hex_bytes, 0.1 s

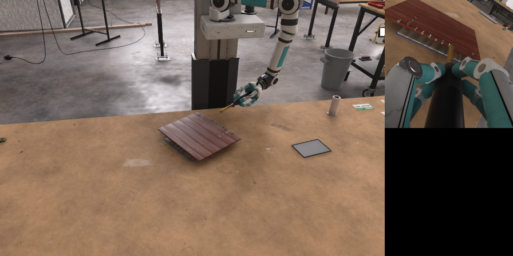R 245 773 1404, -75 22 -62, -49 45 75, 27, tips 0 -21 147, 19 -6 146, 12 17 146, -13 18 147, -21 -7 147. Base. Camera 864, 0 56 83, 100 0 0

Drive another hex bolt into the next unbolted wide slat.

7A482A84C8128127A2EC7800800800800800800800800800800800800800800800800800800
